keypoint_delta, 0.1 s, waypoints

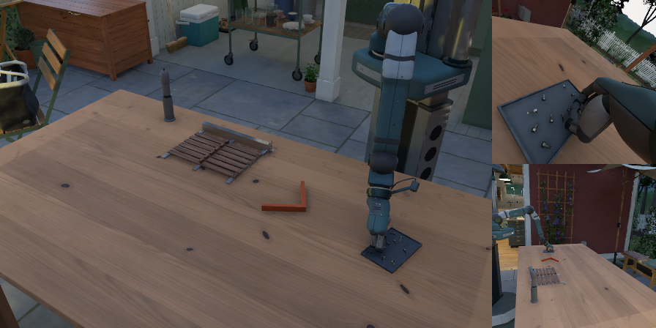R 352 881 903, 14 98 -11, -45 -4 -89, 0, tips 18 39 106, 20 51 108, 7 45 63. Base. Camera 880, -1 55 83, 100 1 0

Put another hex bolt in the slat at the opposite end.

R501487500498501500498501500t500505498i501495497m500500500 B500500500
